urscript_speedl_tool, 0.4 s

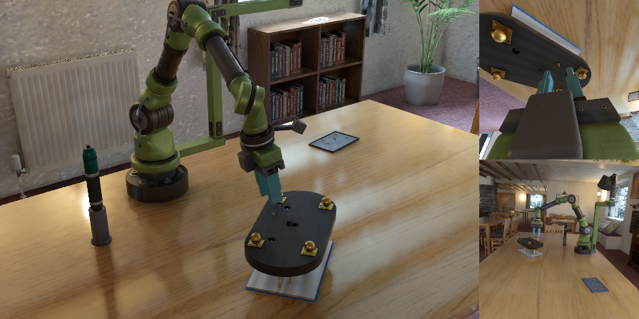R 55 560 1053, 20 98 10, -42 0 91, 30. Camera 718, -1 42 91, 100 2 0

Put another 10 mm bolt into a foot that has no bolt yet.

speedl(in_tool([0.003, 0.002, 0.006, -0.03, -1.09, -0.02]), a=5)
rq_move(174)
